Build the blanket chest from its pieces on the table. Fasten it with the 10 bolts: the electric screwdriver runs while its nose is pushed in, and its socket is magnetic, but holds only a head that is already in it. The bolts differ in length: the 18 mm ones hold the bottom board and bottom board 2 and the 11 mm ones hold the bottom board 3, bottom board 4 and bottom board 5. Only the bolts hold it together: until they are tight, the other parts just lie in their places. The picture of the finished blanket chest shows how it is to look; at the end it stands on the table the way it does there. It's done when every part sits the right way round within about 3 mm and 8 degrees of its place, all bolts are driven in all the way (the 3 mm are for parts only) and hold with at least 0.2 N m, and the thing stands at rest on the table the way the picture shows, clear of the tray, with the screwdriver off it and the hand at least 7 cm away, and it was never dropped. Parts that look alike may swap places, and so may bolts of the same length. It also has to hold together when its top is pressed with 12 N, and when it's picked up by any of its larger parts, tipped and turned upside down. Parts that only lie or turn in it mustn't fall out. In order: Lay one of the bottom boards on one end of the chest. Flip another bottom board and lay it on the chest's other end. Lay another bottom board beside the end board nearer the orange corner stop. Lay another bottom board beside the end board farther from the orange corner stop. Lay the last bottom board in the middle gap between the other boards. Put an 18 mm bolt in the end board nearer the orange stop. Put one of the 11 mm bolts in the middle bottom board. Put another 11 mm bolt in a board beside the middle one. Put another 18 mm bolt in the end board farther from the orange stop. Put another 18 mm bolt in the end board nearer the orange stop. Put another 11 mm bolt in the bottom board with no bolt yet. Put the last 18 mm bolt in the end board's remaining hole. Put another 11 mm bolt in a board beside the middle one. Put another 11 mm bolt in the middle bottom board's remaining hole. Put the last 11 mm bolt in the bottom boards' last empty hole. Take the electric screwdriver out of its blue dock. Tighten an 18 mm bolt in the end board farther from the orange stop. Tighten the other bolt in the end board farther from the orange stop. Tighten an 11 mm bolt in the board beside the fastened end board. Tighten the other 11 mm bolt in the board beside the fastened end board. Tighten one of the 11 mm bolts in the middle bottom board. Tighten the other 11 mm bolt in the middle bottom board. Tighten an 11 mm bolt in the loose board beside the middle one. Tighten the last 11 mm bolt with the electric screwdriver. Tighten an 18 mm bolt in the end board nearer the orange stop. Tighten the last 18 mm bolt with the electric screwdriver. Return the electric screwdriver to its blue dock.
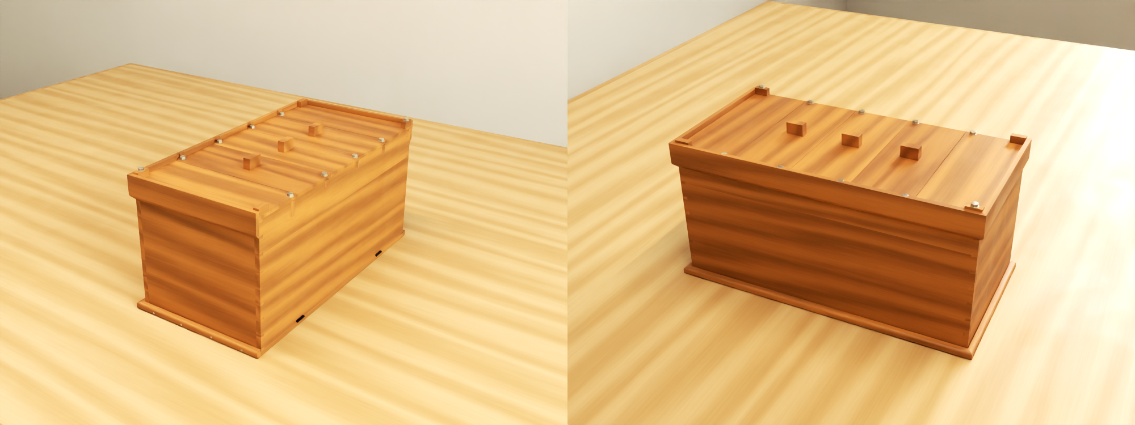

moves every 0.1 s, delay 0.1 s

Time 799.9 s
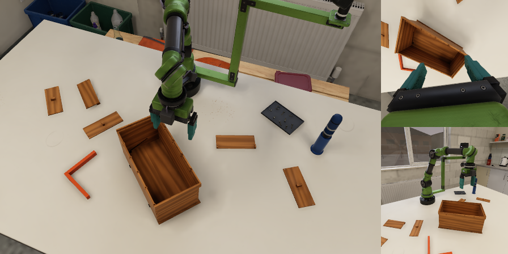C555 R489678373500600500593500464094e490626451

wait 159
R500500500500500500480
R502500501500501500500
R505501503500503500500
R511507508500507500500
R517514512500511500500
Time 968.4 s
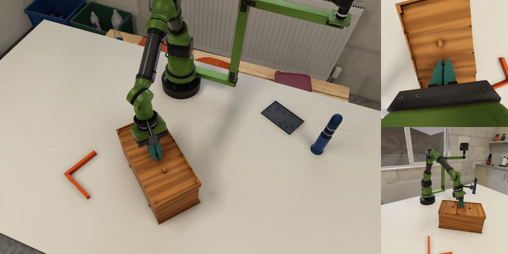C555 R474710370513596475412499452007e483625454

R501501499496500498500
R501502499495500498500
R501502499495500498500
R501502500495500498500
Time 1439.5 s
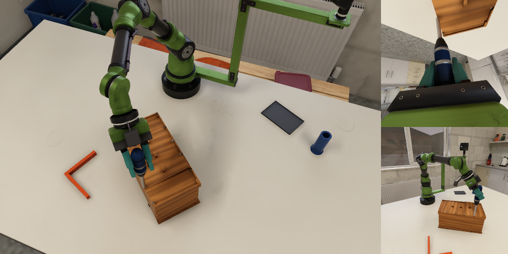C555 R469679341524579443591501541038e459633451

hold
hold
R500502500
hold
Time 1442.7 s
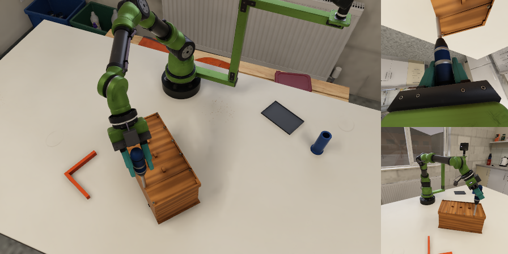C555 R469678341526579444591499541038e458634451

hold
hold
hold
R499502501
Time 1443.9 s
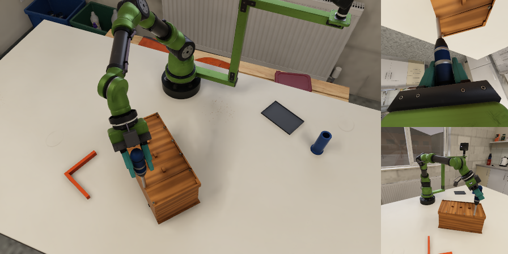C555 R469679341526579444591499541038e458634451

hold
hold
hold
hold
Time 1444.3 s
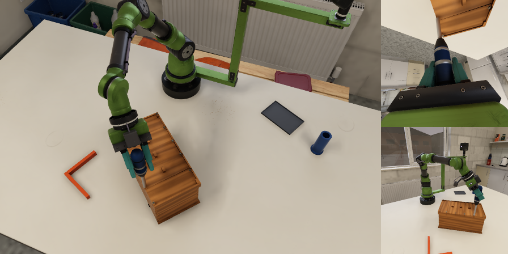C555 R469679341526579444591499541038e458634451

hold
hold
R499505501
hold
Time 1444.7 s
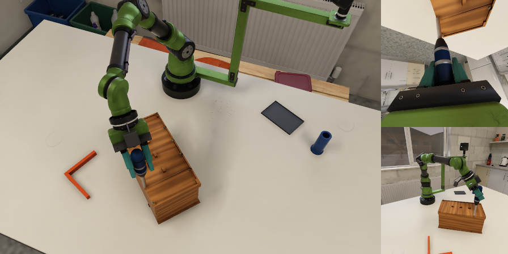C555 R469679341526579444591499541038e458634451

hold
hold
hold
hold
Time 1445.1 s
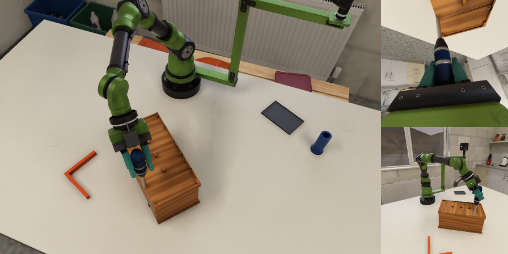C555 R469679341526578444591499541038e458634451

hold
R500505500
hold
hold
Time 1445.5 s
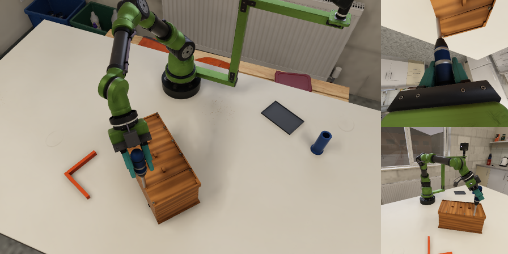C555 R469680341526579444591499541038e458634451

hold
hold
hold
hold
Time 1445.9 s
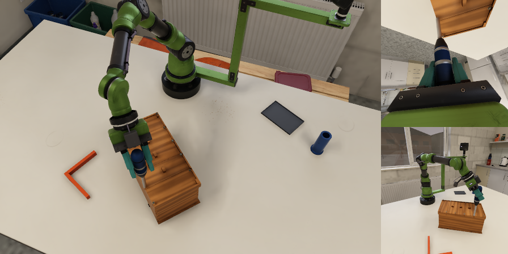C555 R470680341526579444591499541038e458634451

hold
hold
R500505500
hold
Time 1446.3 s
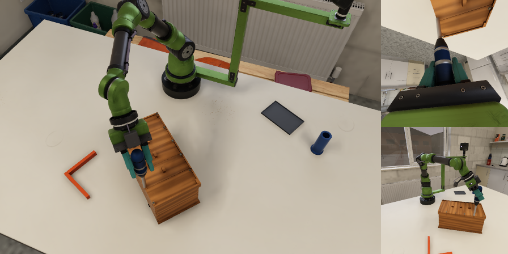C555 R470680341526579444591499541038e458634451

hold
hold
hold
hold
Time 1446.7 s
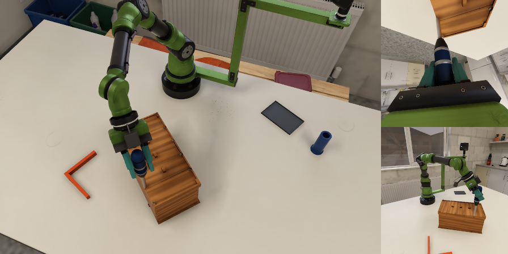C555 R470680341526579444591499541038e458634451

hold
hold
R499505500
R499505500
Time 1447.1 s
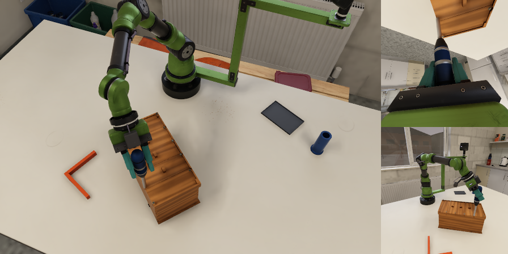C555 R470680341526579444591499542038e458634451

hold
hold
hold
R500505500
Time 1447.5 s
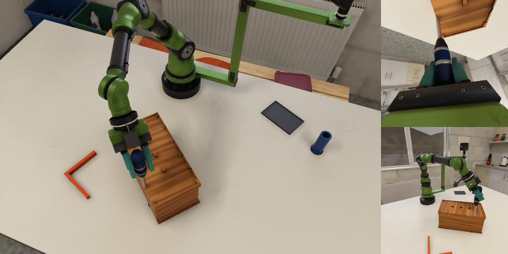C555 R469680341526579444591499541038e458634451

hold
hold
R500506500
hold
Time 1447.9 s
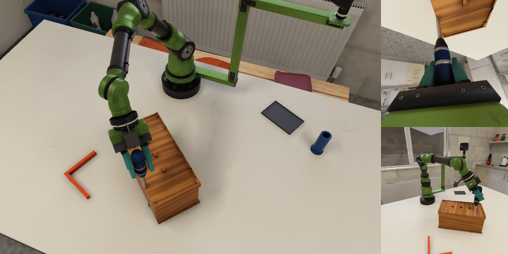C555 R469680341526579444591499541038e458634451

hold
hold
hold
hold
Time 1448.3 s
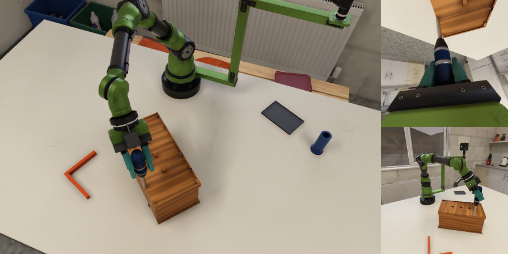C555 R470680341526579444591499541038e458634451

hold
hold
hold
hold
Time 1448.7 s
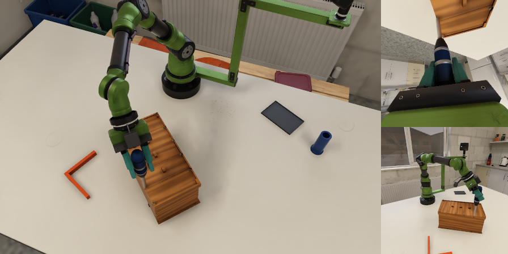C555 R470680341526579444591499541038e458634451

hold
hold
hold
hold
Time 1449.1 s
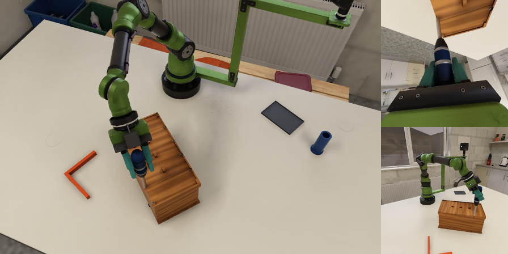C555 R470680341526579444591499541038e458634451

hold
hold
R500504500
R500500500
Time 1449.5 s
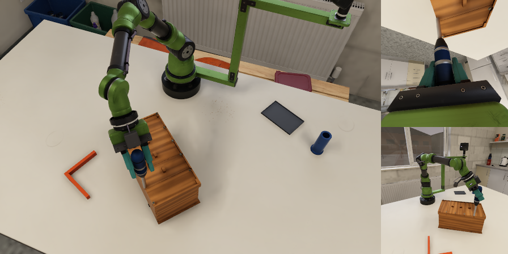C555 R470680341526579444591499541038e458634451

R502499501500500502500
R505500503498500504500
R509501505496500508500
R514502507494500512500
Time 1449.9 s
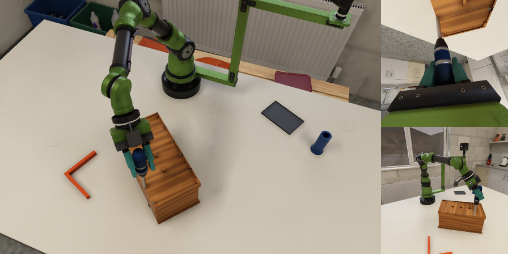C555 R471679342524579443591503541038e459633452

R516503508493500514500
R516504508493500514500
R515505508493500513500
R513505507494500511500
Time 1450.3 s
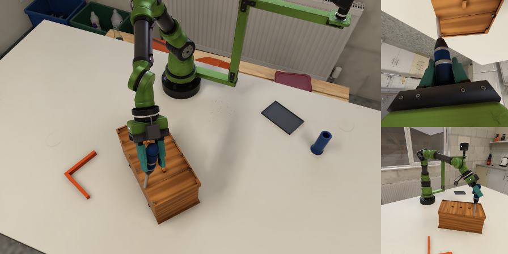C555 R477680345508575435589524539038e469626459

R509503505496500508500
R504500502
R500495500
R498490499502500498500
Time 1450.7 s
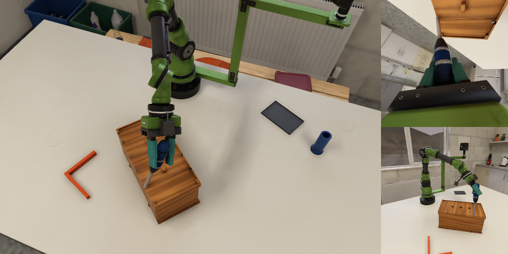C555 R481681347500571430585538537038e476623463

R499488501502500497500
R502491504501500497500
R506492510502500495500
R510492518504500492500
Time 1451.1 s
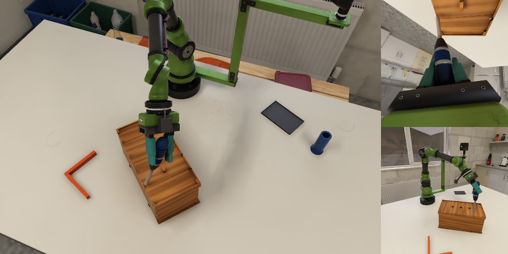C555 R481678348502573432586533538038e475623464

R514491526505500489500
R517491532507500487500
R517494532507500487500
R516496528506499488500
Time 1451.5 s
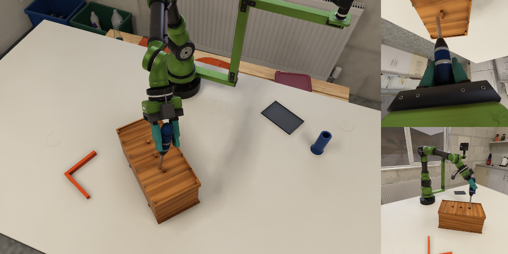C555 R486674359514577438590516540038e479620472

R512498521505499491500
R508499513504500494500
R504499507
hold
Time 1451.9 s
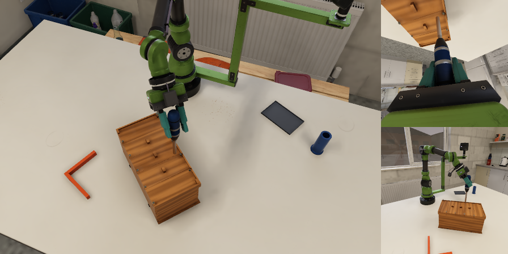C555 R492673368525579444591500541038e487619477

hold
hold
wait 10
R501500500
R502502500
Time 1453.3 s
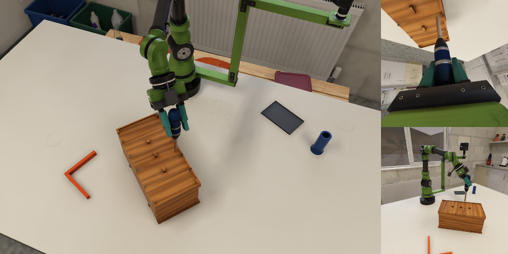C555 R492673369526579444591499541038e488619477

R503503500
R504504500
R504504500
R503503500
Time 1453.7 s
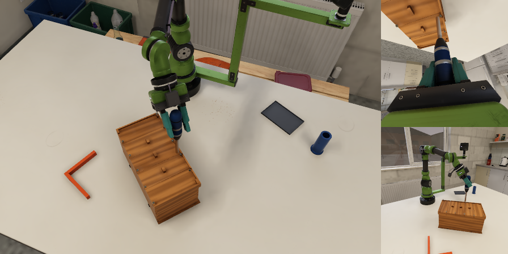C555 R493674369526579444591499541038e488619477

R503503501
R504504500
R504504500
R503503500
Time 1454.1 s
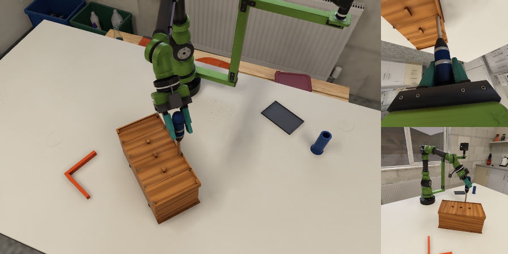C555 R495677369526579444591499541038e488619477

R502502500
hold
R500502499
hold
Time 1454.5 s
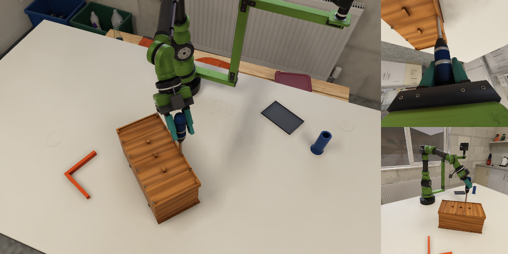C555 R496677369526579444591499541038e488619477

R501502499
hold
hold
hold
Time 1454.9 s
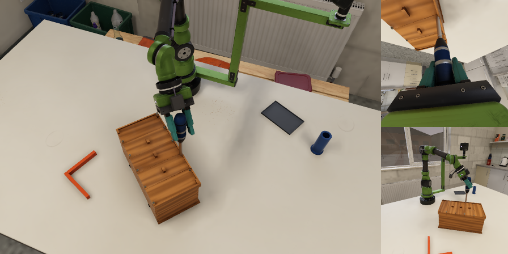C555 R496678368525579444591500541038e487619477

R500502500
hold
hold
hold
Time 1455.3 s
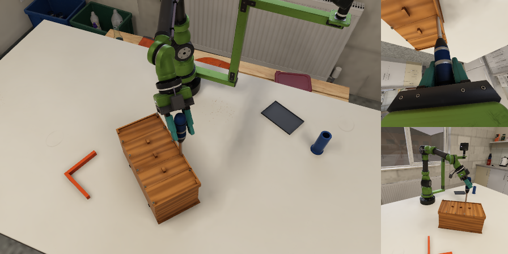C555 R496678368525579444591500541038e487619477

R501502499
hold
R501503499
R500504499
